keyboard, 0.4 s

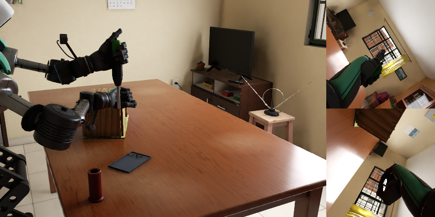R -99 375 1246, 97 17 18, -18 0 98, 0, tips 18 40 106, 19 52 108, 7 45 63, -10 43 56, -22 42 51. L -107 135 1088, 91 -26 -32, -30 11 -95, 0, tips 67 -94 79, 21 -37 82, 6 -28 71, -11 -29 71, -29 -44 76. Base. Camera 582, 0 30 95, 100 0 0

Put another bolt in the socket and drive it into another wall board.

R> s1 i1 L> d2 r46 w39 k13 e2 l7
